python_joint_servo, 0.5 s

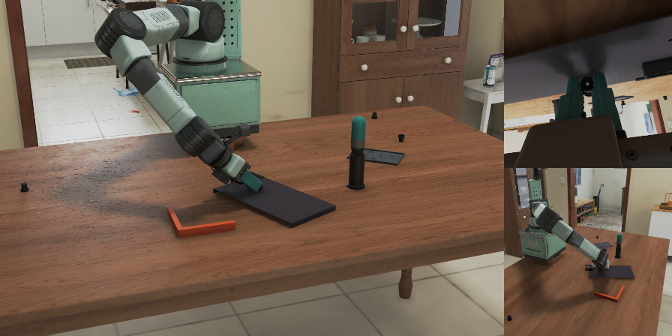R joints 50 83 49 93 -21 48 69, 432 -12 33, -19 69 -70, -97 -26 0, 13. Camera 1975 -529 685, -89 30 -35, 32 95 -1
arm.servo_j([0.872, 1.454, 0.855, 1.630, -0.364, 0.830, 1.210])
arm.gripper.move(0.013)

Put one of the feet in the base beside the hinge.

arm.servo_j([0.860, 1.427, 0.840, 1.654, -0.374, 0.798, 1.230])
arm.gripper.move(0.029)
